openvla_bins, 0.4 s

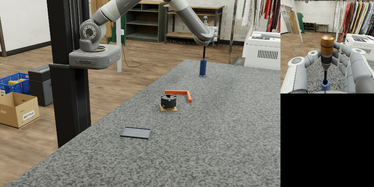R 408 -375 1811, 26 -25 93, 97 9 -24, 30, tips 0 -30 175, 30 23 178, 0 24 178, -30 25 177. Base. Camera 1339, 0 -93 -36

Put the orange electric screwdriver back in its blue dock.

128 167 141 128 128 128 26 128 128 128 128 128 128 128 128 128 128 128 128 128 128 128
